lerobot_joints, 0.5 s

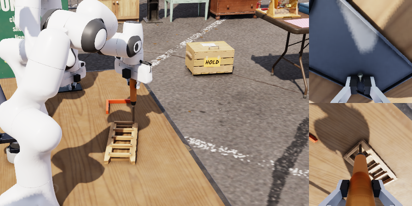R joints 32 26 18 100 -10 54 22, 506 127 223, 1 1 -100, 52 -85 0, 34. L joints -62 19 3 159 -28 2 -80, 278 643 15, 0 0 -100, 75 66 0, 10. Camera 111 -1511 940, 26 86 -43, 96 -28 2
{"right_j1.pos": 31.6, "right_j2.pos": 26.4, "right_j3.pos": 18.2, "right_j4.pos": 100.0, "right_j5.pos": -10.1, "right_j6.pos": 54.4, "right_j7.pos": 22.1, "right_grip.pos": 43, "left_j1.pos": -61.5, "left_j2.pos": 19.5, "left_j3.pos": 2.7, "left_j4.pos": 159.0, "left_j5.pos": -27.7, "left_j6.pos": 2.2, "left_j7.pos": -80.0, "left_grip.pos": 12}

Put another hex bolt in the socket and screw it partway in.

{"right_j1.pos": 31.4, "right_j2.pos": 26.0, "right_j3.pos": 18.2, "right_j4.pos": 100.4, "right_j5.pos": -9.9, "right_j6.pos": 54.2, "right_j7.pos": 21.9, "right_grip.pos": 0, "left_j1.pos": -61.3, "left_j2.pos": 19.7, "left_j3.pos": 2.4, "left_j4.pos": 158.9, "left_j5.pos": -27.8, "left_j6.pos": 2.1, "left_j7.pos": -79.9, "left_grip.pos": 24}
